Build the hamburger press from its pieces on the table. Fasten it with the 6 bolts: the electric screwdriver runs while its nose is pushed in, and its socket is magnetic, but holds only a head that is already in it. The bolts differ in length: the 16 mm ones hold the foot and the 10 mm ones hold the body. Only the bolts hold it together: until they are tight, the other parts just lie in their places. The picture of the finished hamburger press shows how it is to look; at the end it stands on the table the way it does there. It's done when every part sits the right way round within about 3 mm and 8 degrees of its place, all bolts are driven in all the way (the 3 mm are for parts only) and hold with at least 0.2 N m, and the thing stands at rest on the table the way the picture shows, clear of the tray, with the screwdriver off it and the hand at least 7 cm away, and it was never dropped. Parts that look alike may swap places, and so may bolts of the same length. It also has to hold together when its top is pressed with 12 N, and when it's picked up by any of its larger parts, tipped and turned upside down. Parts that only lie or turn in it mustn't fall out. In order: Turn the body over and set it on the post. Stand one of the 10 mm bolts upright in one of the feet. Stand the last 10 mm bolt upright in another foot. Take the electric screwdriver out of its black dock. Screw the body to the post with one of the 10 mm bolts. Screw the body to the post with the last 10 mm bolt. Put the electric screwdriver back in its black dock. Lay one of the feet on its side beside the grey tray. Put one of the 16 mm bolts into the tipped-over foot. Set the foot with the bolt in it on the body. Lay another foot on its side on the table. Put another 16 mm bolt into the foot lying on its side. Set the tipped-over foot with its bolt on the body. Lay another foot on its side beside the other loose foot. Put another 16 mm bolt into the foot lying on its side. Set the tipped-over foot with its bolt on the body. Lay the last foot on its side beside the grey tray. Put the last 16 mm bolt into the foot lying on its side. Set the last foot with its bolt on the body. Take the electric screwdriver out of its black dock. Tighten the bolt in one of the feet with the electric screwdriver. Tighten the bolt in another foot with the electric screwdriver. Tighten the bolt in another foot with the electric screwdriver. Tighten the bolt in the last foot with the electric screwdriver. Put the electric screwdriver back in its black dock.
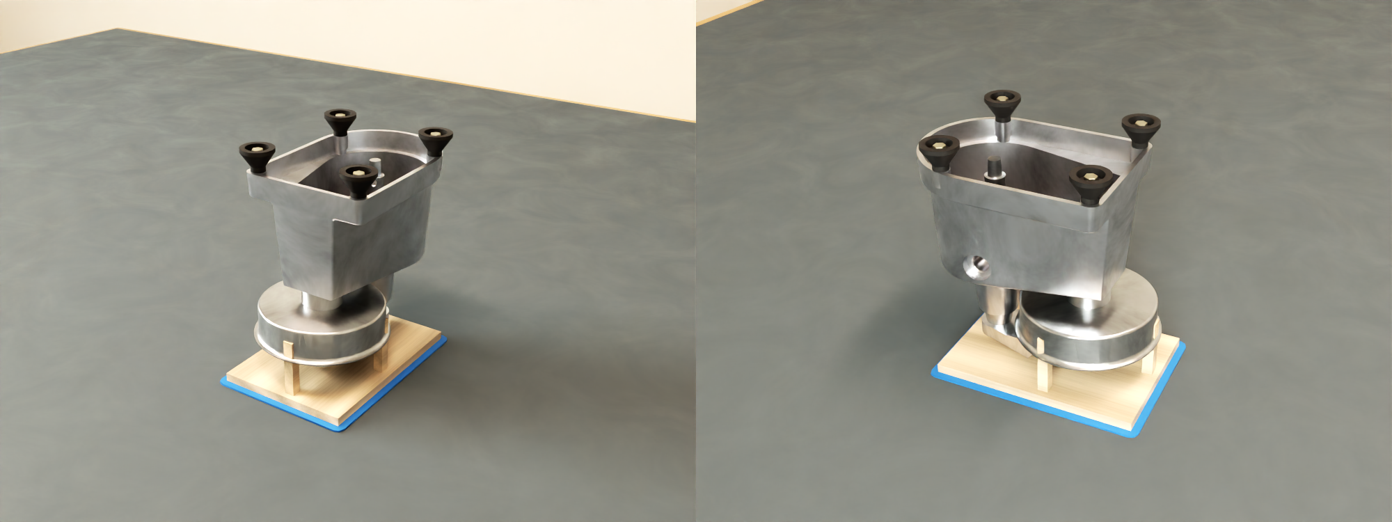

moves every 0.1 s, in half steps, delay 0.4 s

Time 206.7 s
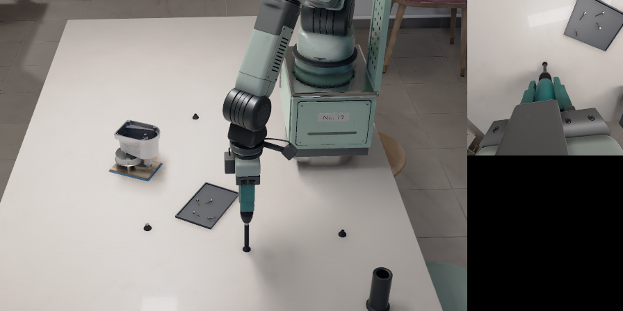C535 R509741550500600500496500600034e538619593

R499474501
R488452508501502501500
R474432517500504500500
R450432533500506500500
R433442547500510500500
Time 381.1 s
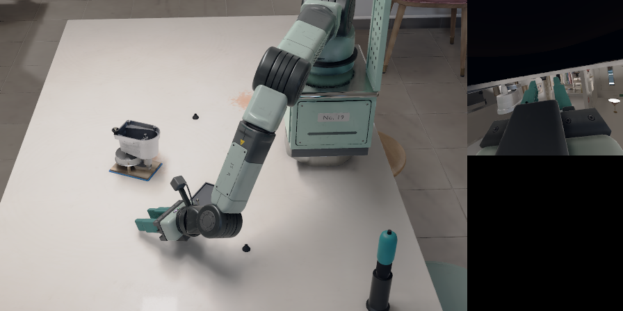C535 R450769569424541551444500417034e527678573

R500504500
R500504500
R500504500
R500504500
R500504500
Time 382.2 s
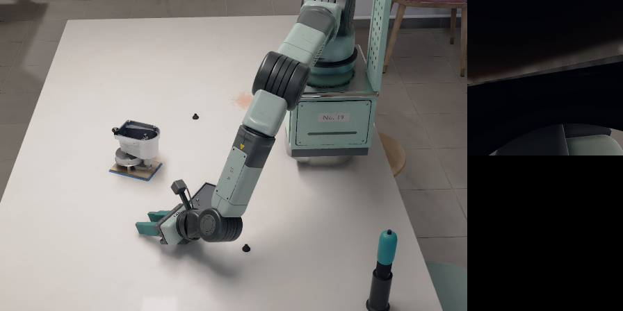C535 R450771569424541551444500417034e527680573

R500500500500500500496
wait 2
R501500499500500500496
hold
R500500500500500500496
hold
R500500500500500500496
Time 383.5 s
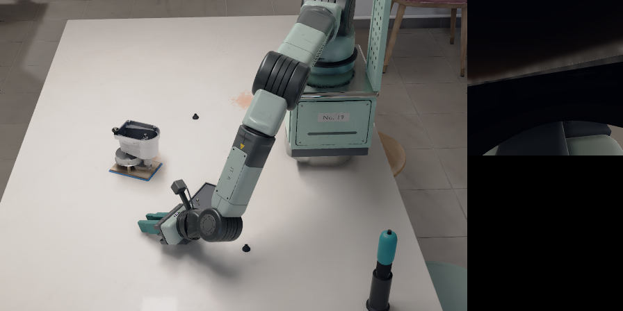C535 R451771569424541551444500417018e527680573

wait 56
R500492500
R501480501497502500500
R508470500490510502500
R518472501482522505500
R530480500475534509500
R537492501468542511500
R544498500464546513500
R544502500462548514500
R542502498464546513500
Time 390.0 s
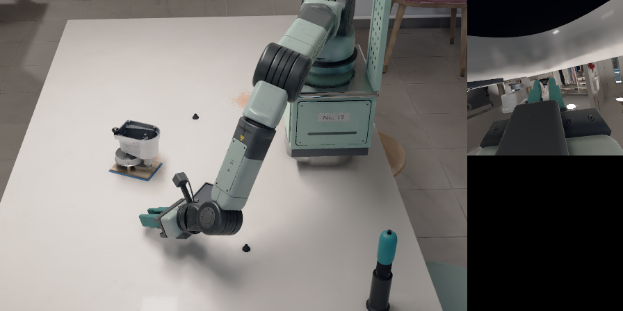C535 R452766569427543553439494421018e527675573

R542504498462546511500
R542504498462548511500
R541504497464546513500
R541504494464546513500
R541504494462544511500
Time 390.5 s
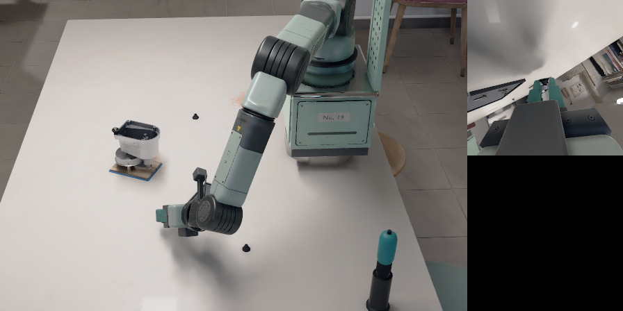C535 R463765569445554564417466457018e526671574

R541504494462546511500
R542504493462546511500
R541504491462546511500
R538502491462546511500
R538502491462546511500
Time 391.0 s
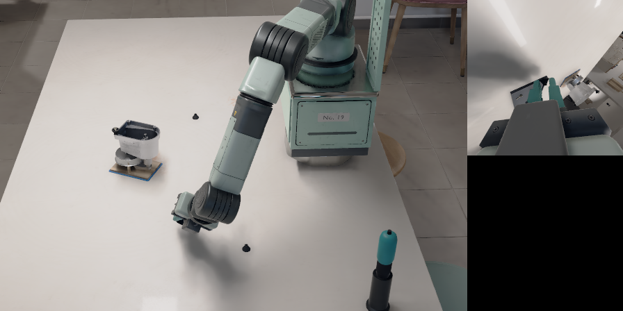C535 R473766568464570561414450507018e525663576

R538502491464546513500
R539502490464546513500
R539500490462546511500
R538500489462546511500
R538500489462546511500
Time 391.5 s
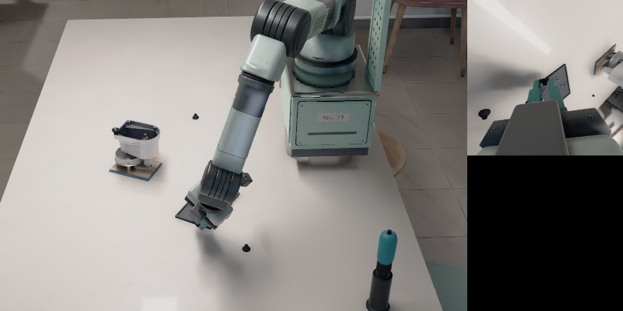C535 R484767566478586546433452557018e526652578

R536500490464546513500
R536498490464546513500
R532502489465542511500
R528508490469538510500
R518516495478528507500
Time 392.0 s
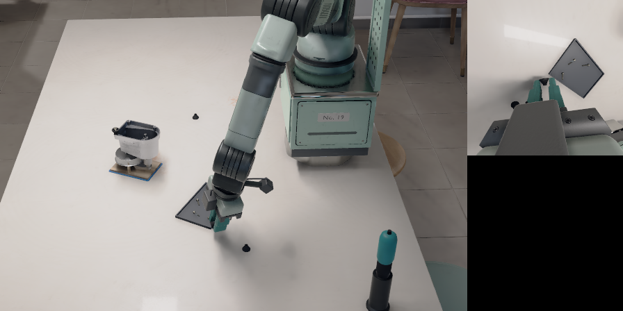C535 R494768563483596524468471591018e532641580

R510526498487514505500
R504528498494506503500
R501518499
R500510500
hold
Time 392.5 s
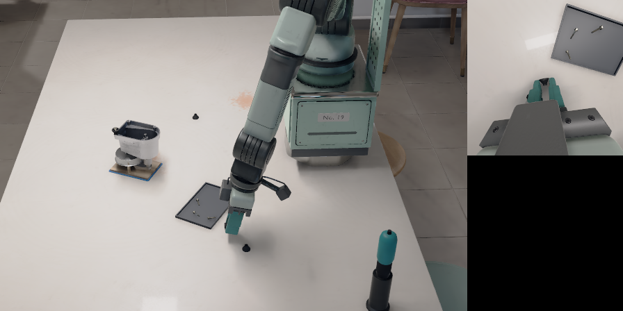C535 R501769561478598503504498600018e540637580

hold
hold
hold
hold
hold
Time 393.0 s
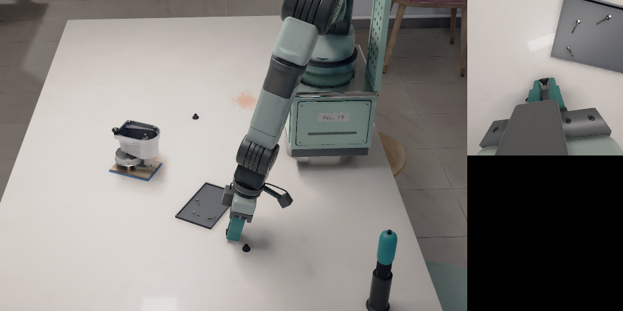C535 R501773561477597502507500600018e540641578

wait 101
R500500500500500500515
R500500500500500500514
hold
hold
hold
R499490501499502499500
R495476506499504499500
R484460518498512496500
R466448534498526490500
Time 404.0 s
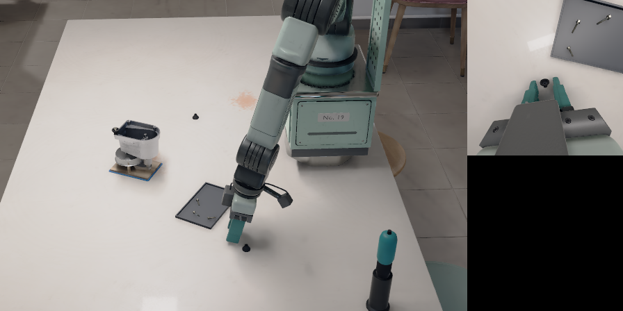C535 R502773561477597502507500600032e540641578

R447452546494540486500
R433470558494550483496
R426490562492554482500
R426502560492554482496
R433520555494548483496
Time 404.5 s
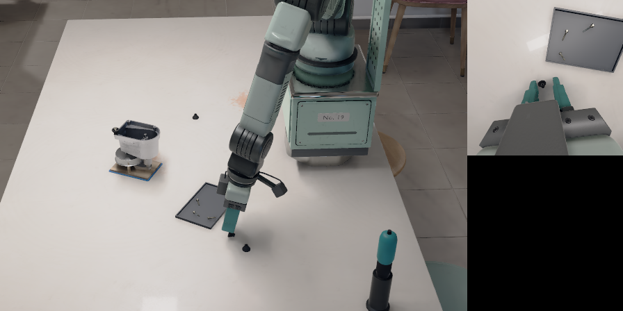C535 R498766564481598502516501599032e535634583

R451536542495536487496
R471540525497522492496
R488532510498510496496
R497520503500502500496
R500508500
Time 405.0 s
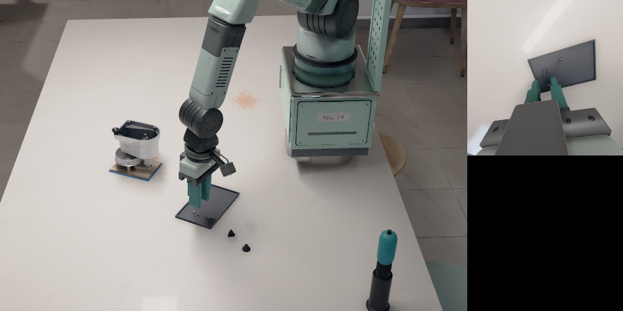C535 R480763579496600501558501582024e511631598

R500502500
R500500500500500500500
hold
R500500500
hold
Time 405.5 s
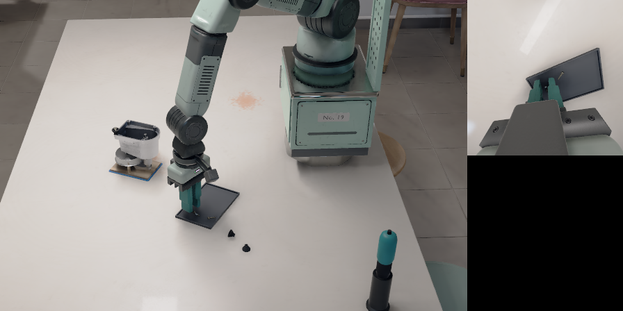C535 R477770582500600500566500575016e503637600

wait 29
R500502500
R500506497
R500508497
R500508497
R500508500
R500508500
R500506500
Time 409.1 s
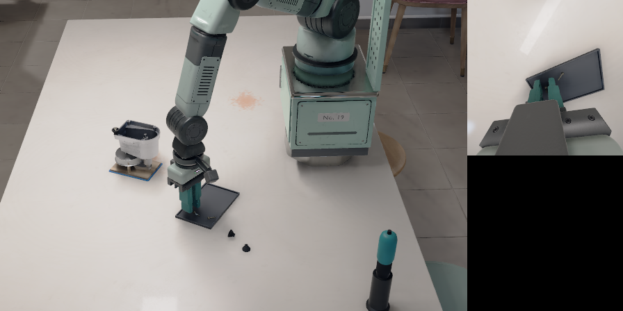C535 R477771582500600500566500575016e503637600

R500504500
R500504500
R500504500
R500504500
R500506500
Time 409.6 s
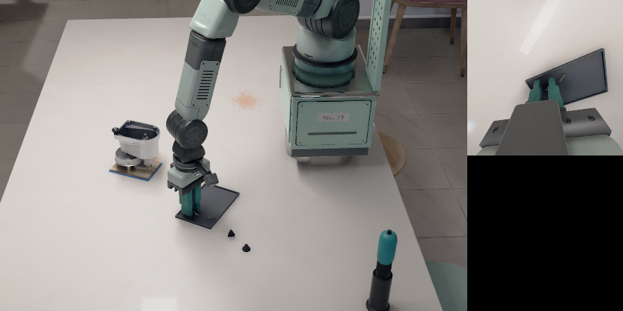C535 R476773582500600500566500575016e503639600

R500500500
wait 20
R500500500500500500484
hold
hold
hold
hold
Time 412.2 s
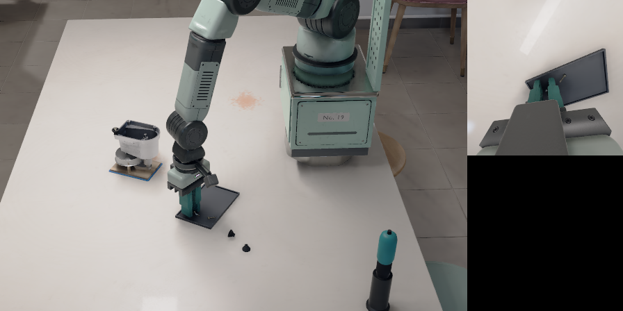C535 R476773582500600500566500575016e502639599

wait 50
R500496500
R501484499500498500500
R505472494500494503500
R511464485503486508500
R517466472506476514500
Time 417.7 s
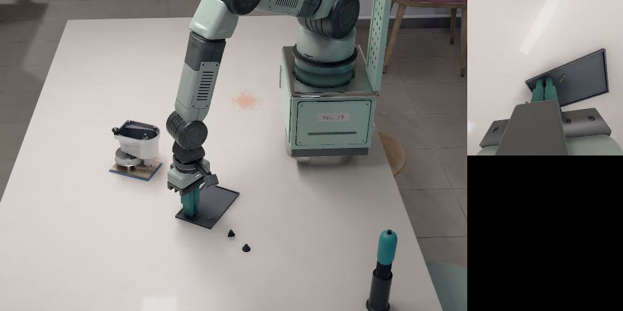C535 R476773582500600500566500575006e502639599

R527478459509466517500
R531490452511458521500
R535494448511454524500
R532496448509454525500
R532498451509458522500
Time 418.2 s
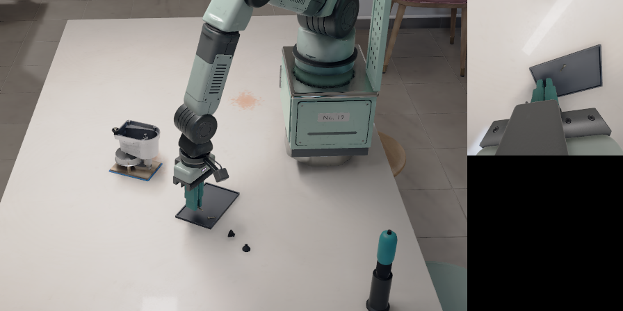C535 R479766578493600502556502583006e510634597

R529504456508464518500
R527512468506474514500
R522520482503486508500
R515518492502494504500
R508514497
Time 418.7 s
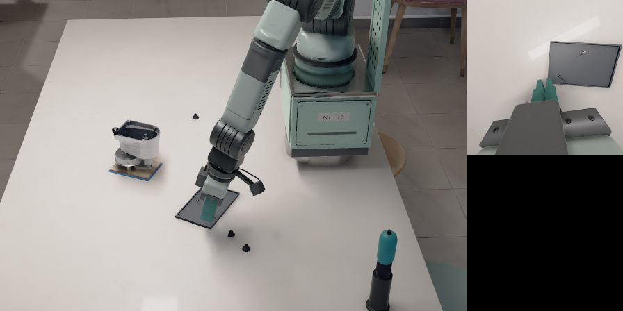C535 R487765565473596504520501598006e534636582

R504508498
hold
hold
hold
hold
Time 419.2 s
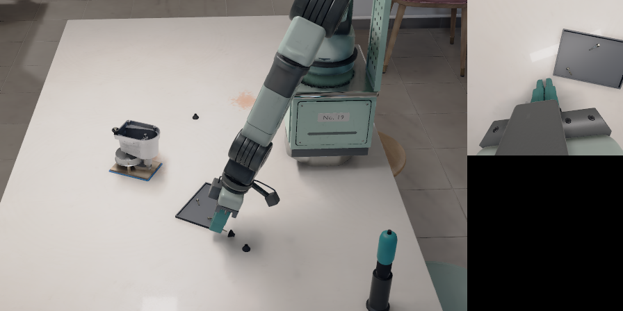C535 R492769561467594504510500600006e545641577

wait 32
R503500500
R506502500
R506504500
R506504500
R506504500
R506502500
R506502500
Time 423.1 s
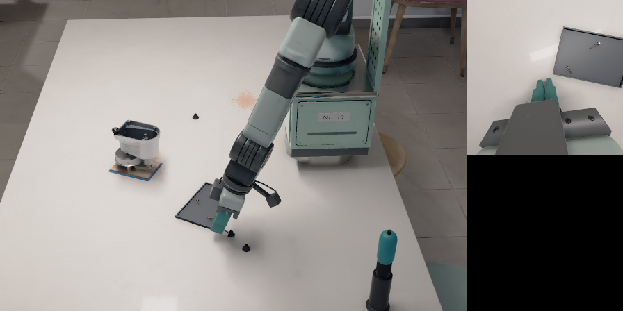C535 R493769561467594504510500599006e545641577

R507502498
R507504498
R507504498
R507504498
R508506500
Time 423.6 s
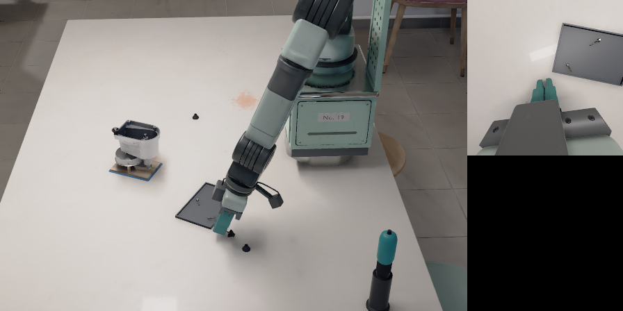C535 R494770561467594504510500599006e546642576

hold
hold
hold
hold
hold
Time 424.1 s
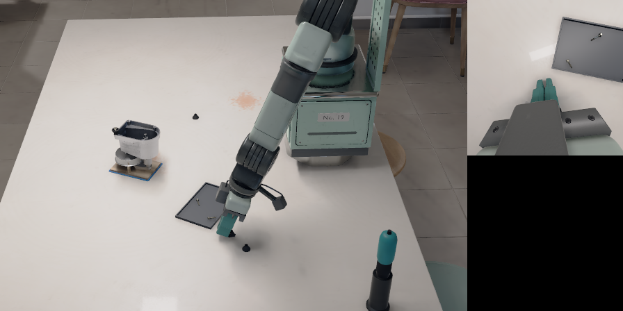C535 R496771561467594504510500599006e548643576

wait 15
R500500500500500500526
hold
hold
hold
hold
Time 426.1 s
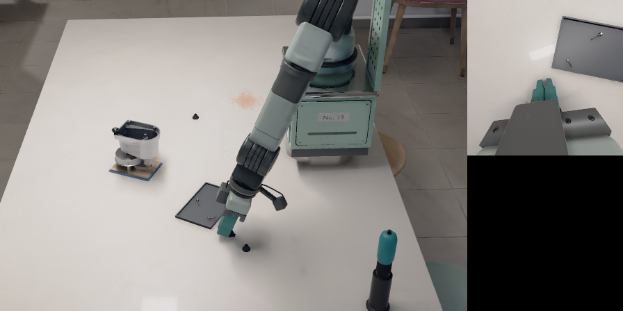C535 R496771561467594504510500599006e548643576

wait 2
R503500500498500493500
R503500500498500482500
R504500501496502466500
R507498501495500452500
R507496498493500442500
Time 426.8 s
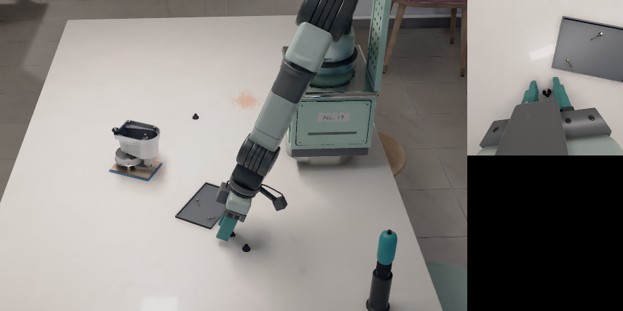C535 R496771561467594504510500599032e548643576

R507494498493500439500
R510494498493500439500
R510494498492502438500
R510494498492502438500
R510494498492500438500
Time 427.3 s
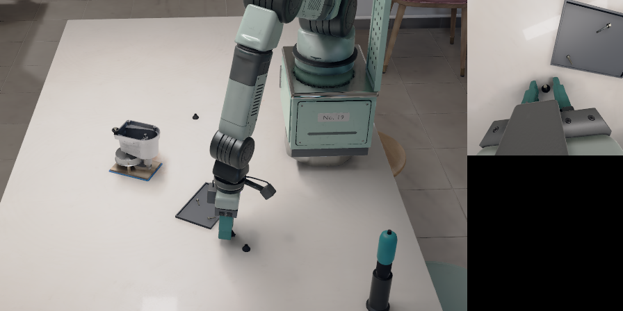C535 R497771561498600501510500599032e518638588

R510494498492500438500
R508494500493500439500
R510494501493502439500
R511494500495502441500
R507496501495500452500
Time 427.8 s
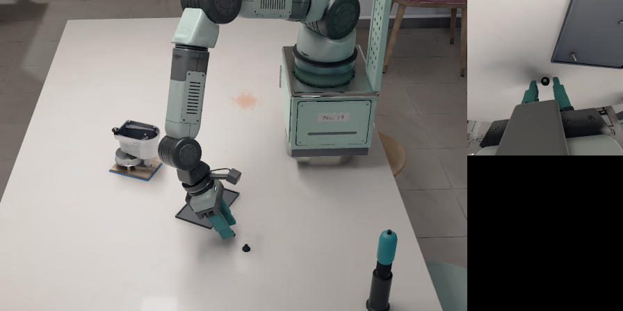C535 R500770561549587494511500599032e489652607

R506498500496500463500
R503500500498500479500
R503500500
hold
hold
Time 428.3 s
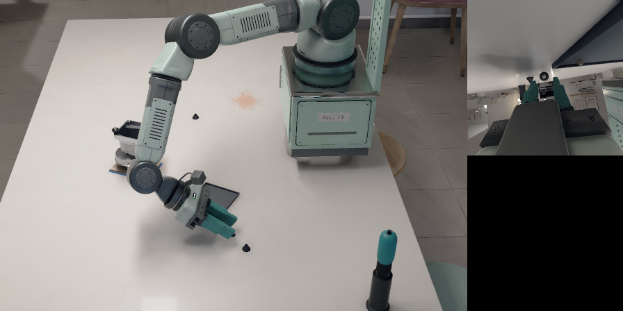C535 R502768560584553490512500599032e479677615

hold
hold
hold
hold
hold
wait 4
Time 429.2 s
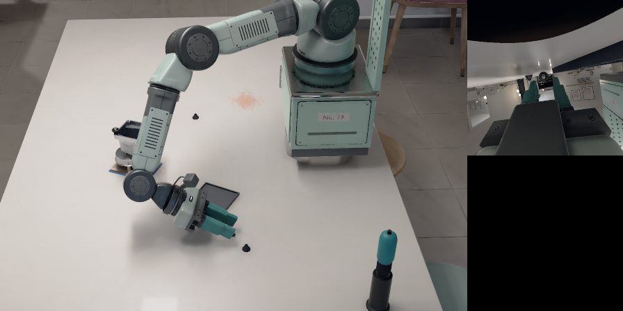C535 R502768560589545490512500599032e479683615

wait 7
R500502500
R500506500
R500508500
R500510500
R500508500
R499508499
hold
hold
hold
hold
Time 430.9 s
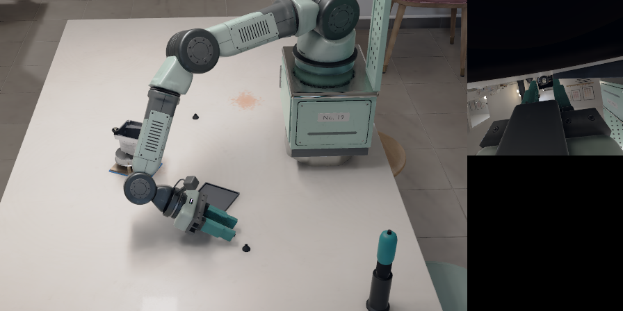C535 R502770561589545490512500599032e479684615

hold
R500500500500500500495
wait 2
R500500500500500500495
hold
R500500500500500500495
hold
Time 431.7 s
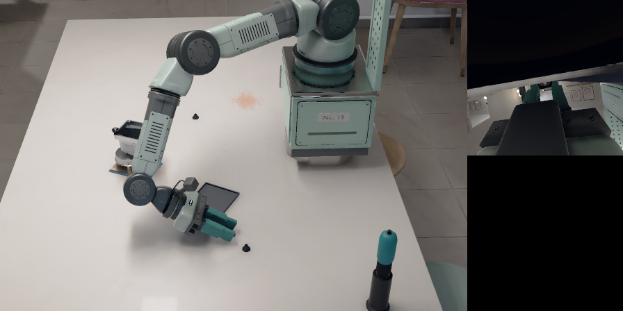C535 R502770560589545490512500599027e480685615

R500500500500500500495
hold
hold
hold
R500500500500500500504
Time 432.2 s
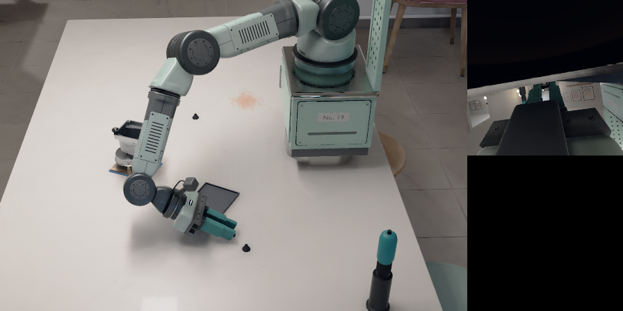C535 R502770560589545490512500599018e480685615

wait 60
R499492501
R499478501499498501500
R489458509497494506500
R474442522493486513500
R456434539488478522500
R446438553484470529500
R437446562483466533500
R429450568483462536500
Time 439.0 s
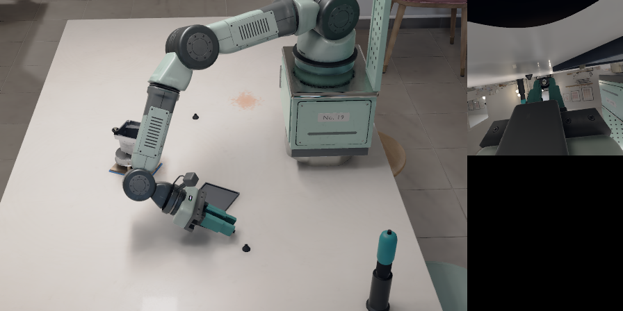C535 R501766561588546491510501600018e479681615

R426456571482460538500e506416538
R427460574482460538500
R429462574480460536500
R429462574482460538500
R429462574480462539500
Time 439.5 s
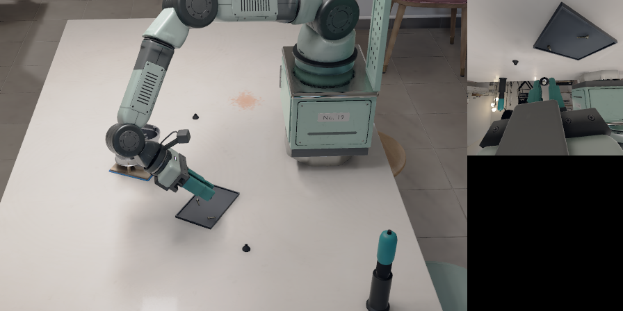C535 R487751574574567504483514598018e479657621

R431462575480462539500
R432464576482460538500
R432470576482460538500
R436476575482462538500
R443486570482464535500
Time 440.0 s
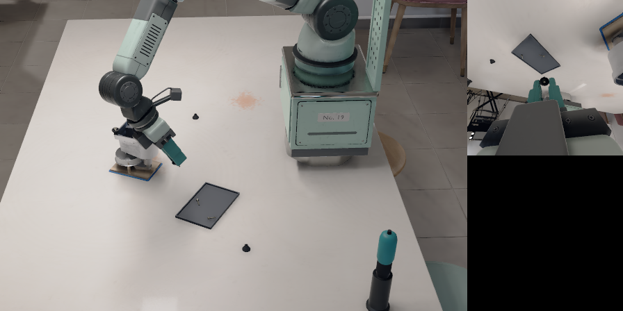C535 R469741594545589511445517582018e483636634

R454496558483470530500
R470514538489480520500
R484524520495490512500
R492528509
R496518502
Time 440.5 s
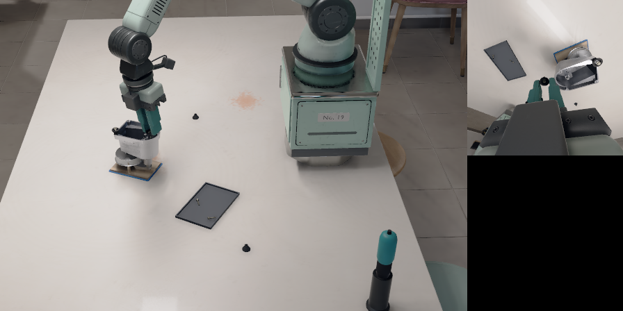C535 R452734613510599505417506555018e490620649

R500508500
R500502500
hold
hold
hold
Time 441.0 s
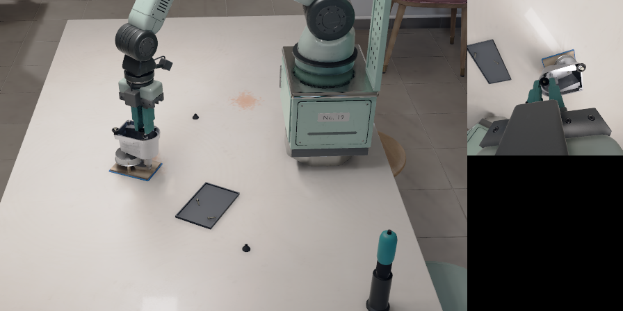C535 R448739618500600500412500547018e490620654

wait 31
R500502500
R500506500
R499508499
R499508499
R500508500
R501508501
R501506501
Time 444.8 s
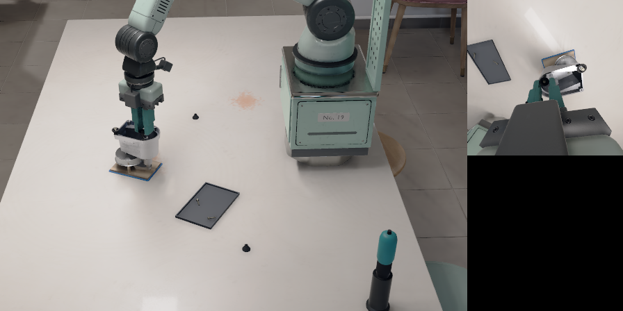C535 R448740618500600500412500547018e489620653

R500506500
R500506500
R500506500
R500506500
hold
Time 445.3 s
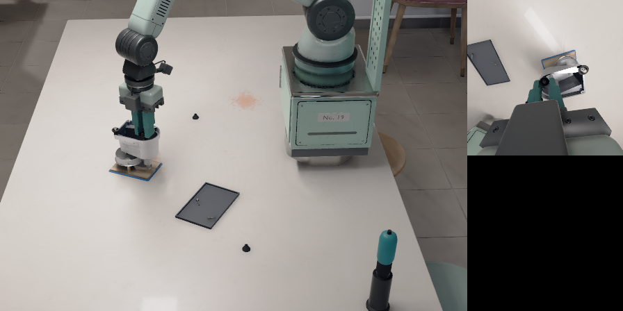C535 R448742618500600500412500547018e489621653

R500500500
hold
hold
hold
hold
